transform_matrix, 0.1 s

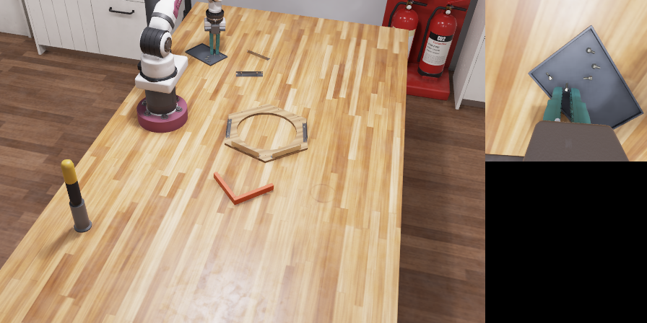R 50 454 17, -3 1 -100, -94 -34 2, 10. Camera 603 -1361 1107, -17 73 -66, 97 25 2
matrix: 0.335 -0.942 -0.027 0.050 -0.942 -0.336 0.009 0.454 -0.018 0.023 -1.000 0.017; gripper: 0.010

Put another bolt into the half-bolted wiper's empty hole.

matrix: 0.336 -0.941 -0.028 0.050 -0.942 -0.337 0.013 0.454 -0.021 0.022 -1.000 0.017
